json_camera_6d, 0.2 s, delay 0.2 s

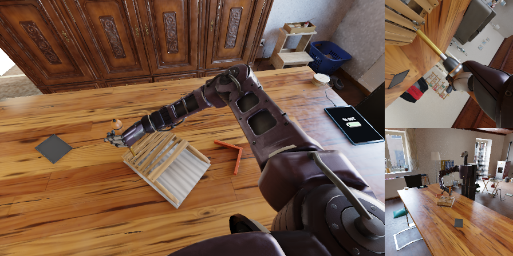R -272 21 585, -95 -16 25, -26 87 -42, 0, tips 16 60 94, 18 64 105, 4 35 101, -10 50 101, -22 76 91. Base. Head -24 53. Camera 688, 0 -60 -80
{"arm": {"position": [-0.272, 0.021, 0.585], "rotation": [0.152, 0.463, 0.874, -0.260, 0.871, -0.416], "gripper": 0.000, "thumb": [0.016, 0.060, 0.094], "index": [0.018, 0.064, 0.105], "middle": [0.004, 0.035, 0.101], "ring": [-0.010, 0.050, 0.101], "little": [-0.022, 0.076, 0.091]}, "base": [0.000, 0.000, 0.000], "head": [-0.419, 0.926]}

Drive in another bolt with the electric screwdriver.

{"arm": {"position": [-0.301, 0.026, 0.584], "rotation": [0.156, 0.464, 0.872, -0.261, 0.871, -0.416], "gripper": 0.000, "thumb": [0.019, 0.080, 0.076], "index": [0.018, 0.054, 0.104], "middle": [0.004, 0.031, 0.099], "ring": [-0.010, 0.050, 0.101], "little": [-0.022, 0.077, 0.090]}, "base": [0.000, 0.000, 0.000], "head": [-0.419, 0.926]}
